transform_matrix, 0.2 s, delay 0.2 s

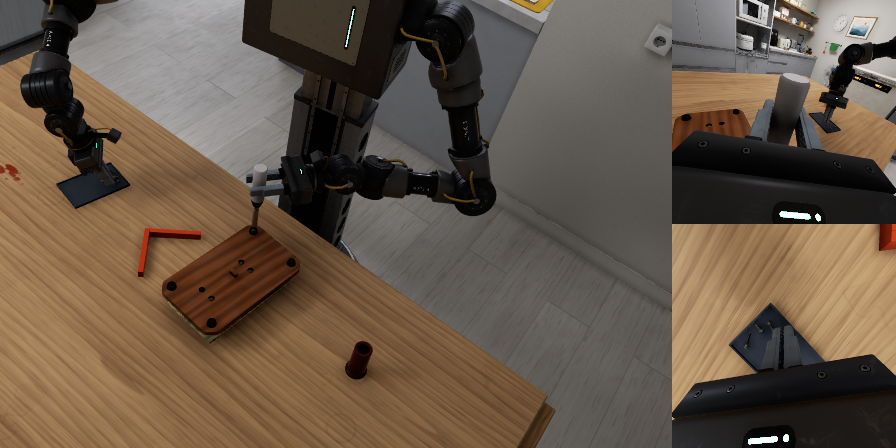R 402 -373 37, -20 32 -93, 80 60 3, 3. L 383 14 225, 66 -75 -5, -75 -66 0, 30. Base. Camera 1307 457 1250, -66 -17 -73, -42 89 17
right matrix: -0.563 0.803 -0.196 0.402 0.739 0.595 0.316 -0.373 0.371 0.033 -0.928 0.037; gripper: 0.003
left matrix: 0.034 -0.747 0.663 0.383 -0.030 -0.664 -0.747 0.014 0.999 0.005 -0.045 0.225; gripper: 0.030
base: 0.000 0.000 0.000

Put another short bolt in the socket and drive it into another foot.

right matrix: -0.873 0.487 -0.021 0.415 0.441 0.807 0.392 -0.299 0.207 0.333 -0.920 0.066; gripper: 0.000
left matrix: 0.030 -0.748 0.663 0.427 -0.029 -0.664 -0.747 -0.001 0.999 0.004 -0.042 0.282; gripper: 0.000
